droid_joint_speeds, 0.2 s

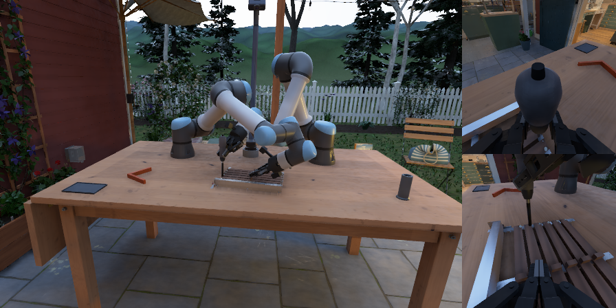R joints 45 57 54 55 110 -13, 441 33 47, -32 -79 -53, -93 37 1, 0. L joints 49 28 125 209 99 6, 403 -115 133, 66 -49 -57, -60 -80 -1, 29. Camera 1563 51 470, -95 -11 -28, -12 99 1

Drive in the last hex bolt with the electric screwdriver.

[0.00, 0.00, 0.00, 0.00, 0.00, 0.00, 1.00, 0.00, 0.00, 0.00, 0.00, 0.00, 0.00, 1.00]
